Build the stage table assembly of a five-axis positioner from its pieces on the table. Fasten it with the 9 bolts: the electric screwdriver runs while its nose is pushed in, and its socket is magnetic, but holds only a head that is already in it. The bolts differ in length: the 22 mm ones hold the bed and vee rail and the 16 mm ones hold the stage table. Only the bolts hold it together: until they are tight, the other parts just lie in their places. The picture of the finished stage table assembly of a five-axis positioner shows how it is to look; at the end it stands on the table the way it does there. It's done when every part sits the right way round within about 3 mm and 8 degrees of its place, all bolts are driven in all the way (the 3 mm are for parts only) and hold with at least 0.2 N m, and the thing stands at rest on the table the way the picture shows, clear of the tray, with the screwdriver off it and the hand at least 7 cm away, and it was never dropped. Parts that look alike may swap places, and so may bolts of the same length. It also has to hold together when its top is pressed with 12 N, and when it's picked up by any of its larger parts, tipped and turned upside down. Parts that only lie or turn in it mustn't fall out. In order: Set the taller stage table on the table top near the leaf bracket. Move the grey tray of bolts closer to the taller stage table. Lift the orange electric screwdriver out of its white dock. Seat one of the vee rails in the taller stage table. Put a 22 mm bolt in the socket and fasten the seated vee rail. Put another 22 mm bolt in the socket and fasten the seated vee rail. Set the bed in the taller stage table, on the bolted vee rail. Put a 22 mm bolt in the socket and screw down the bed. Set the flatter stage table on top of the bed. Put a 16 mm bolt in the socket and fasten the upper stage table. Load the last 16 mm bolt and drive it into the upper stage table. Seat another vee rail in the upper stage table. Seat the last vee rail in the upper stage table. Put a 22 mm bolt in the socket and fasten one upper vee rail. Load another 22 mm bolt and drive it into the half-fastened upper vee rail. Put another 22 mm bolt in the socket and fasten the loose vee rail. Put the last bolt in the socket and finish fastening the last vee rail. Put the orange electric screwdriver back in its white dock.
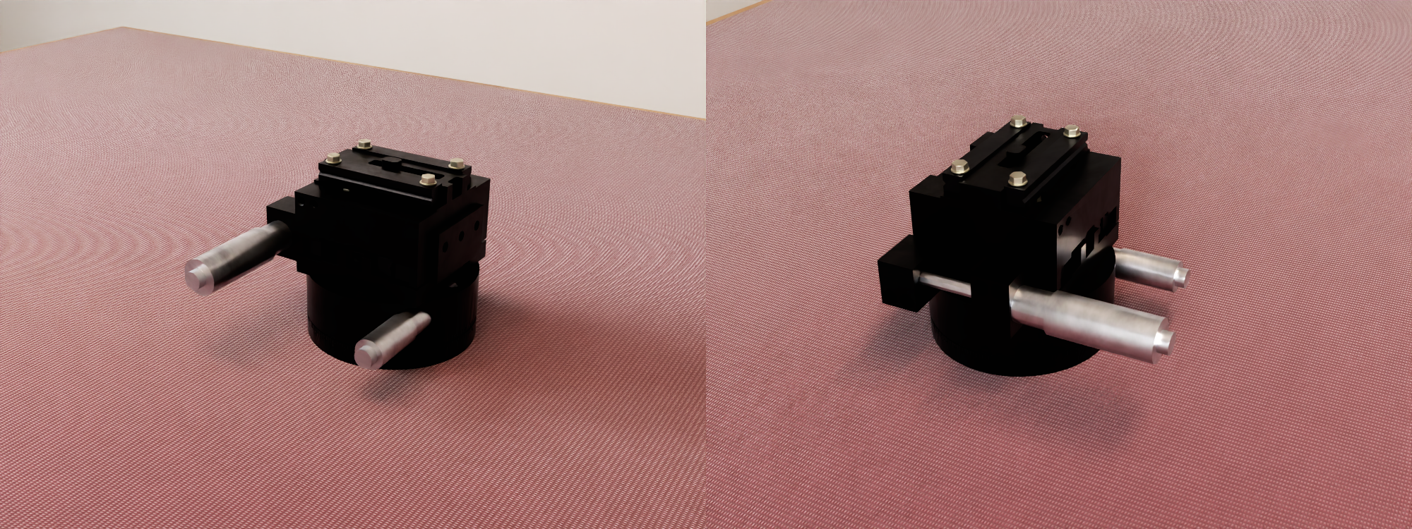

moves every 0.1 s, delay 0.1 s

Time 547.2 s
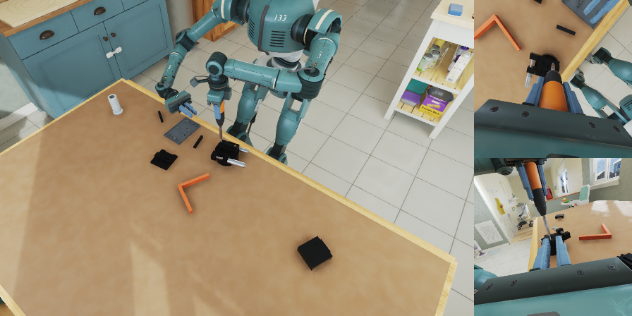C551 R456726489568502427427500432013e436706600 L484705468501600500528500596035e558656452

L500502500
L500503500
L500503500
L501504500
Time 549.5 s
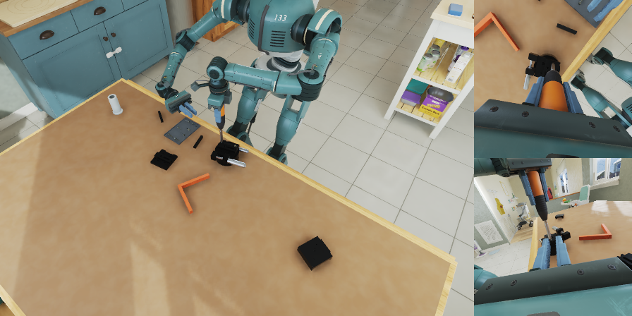C551 R456726490568502427427500432013e436706600 L485709468501600500528500596035e558659452

L500504500
L500505500
hold
hold
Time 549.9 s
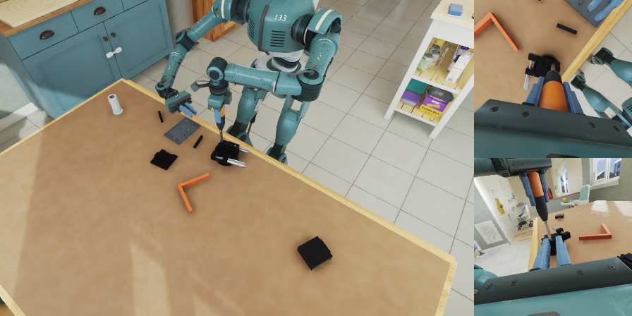C551 R456726490568502427427500432013e436706600 L485710468501600500528500596035e558659452

L501505500
hold
L500505500
hold
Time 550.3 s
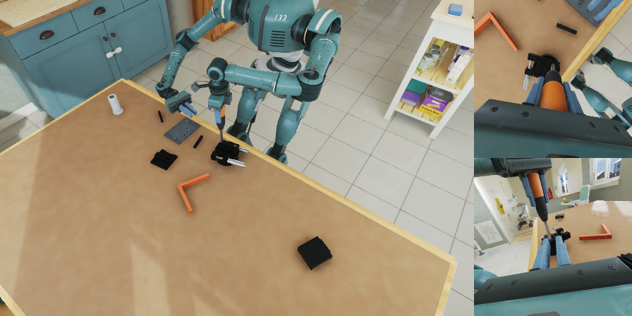C551 R456726490568502427427500432013e436706600 L485710468501600500528500596035e558659452

L500506500
hold
L500505499
hold
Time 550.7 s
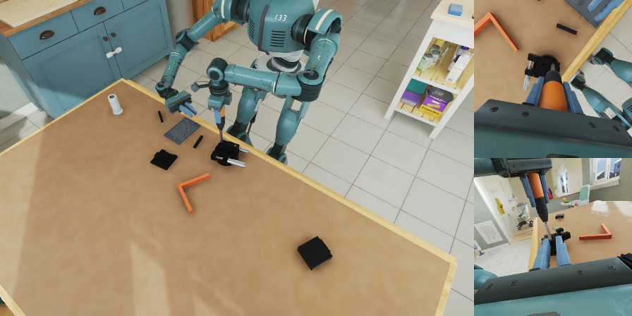C551 R456726490568502427427500432013e436706600 L485711468501600500528500596035e558659452

hold
hold
L501506500
hold
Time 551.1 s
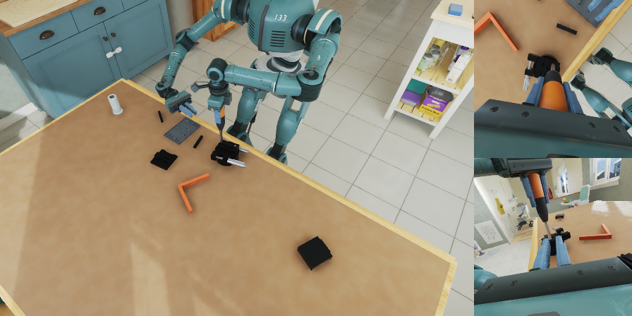C551 R456726490568502427427500432013e436706600 L485711468501600500528499596035e558659452

hold
L500505499
hold
hold
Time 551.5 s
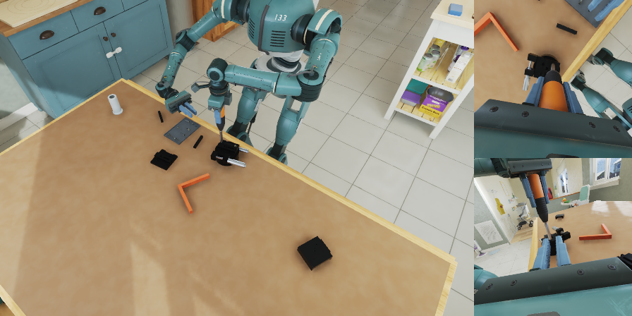C551 R456726490568502427427500432013e436706600 L485711468501600500528500596035e558659452

L500506500
hold
hold
L501505499
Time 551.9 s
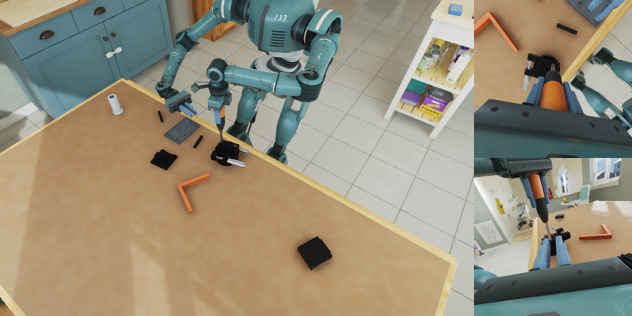C551 R456726490568502427427500432013e436706600 L484711468501600500528500596035e558659452

hold
hold
L500505500
L500506500
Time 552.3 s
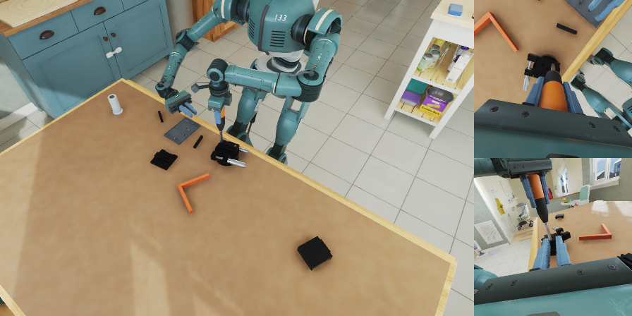C551 R456726490568502427427500432013e436706600 L485711468501600500528499596035e558660452

hold
hold
hold
hold
